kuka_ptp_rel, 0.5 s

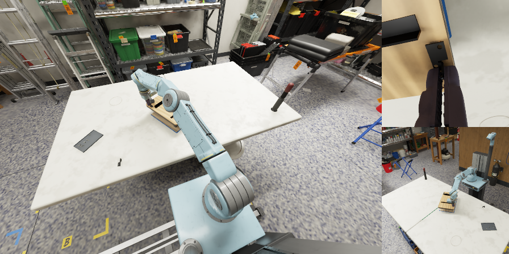R joints -7 72 38 35 -65 94 -31, 750 205 116, 2 1 -100, -51 86 0, 4. Torso joints 488. Base. Camera 11 159 709, 59 -21 -78, -34 -94 0

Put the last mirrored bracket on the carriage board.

PTP_REL {A1 0.78, A2 0.32, A3 3.17, A4 0.56, A5 -3.26, A6 0.53, A7 0.83}
GRIP(0.0)
SET_torso({t1 -2.2})
